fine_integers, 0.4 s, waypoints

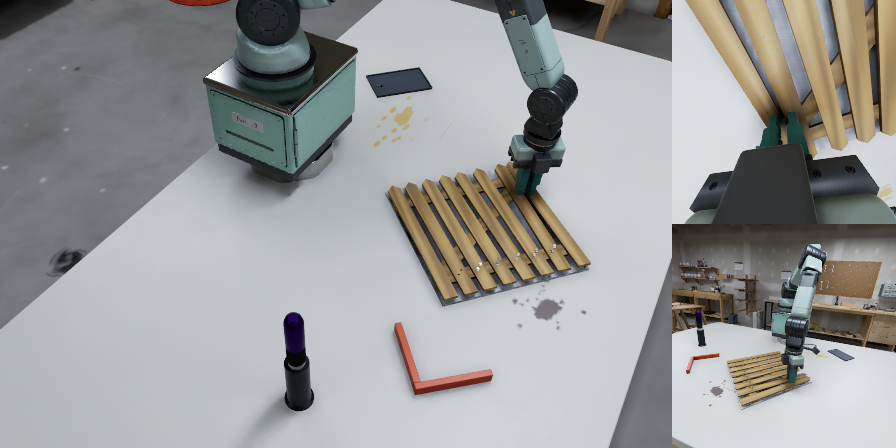R 502 135 36, -1 0 -100, -82 -57 1, 13. Camera 681 -920 958, -36 59 -72, 85 52 0
50232,13529,3569,27807,-14568,-143,1331

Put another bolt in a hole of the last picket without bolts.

50757,12694,3474,27807,-14569,-143,1331
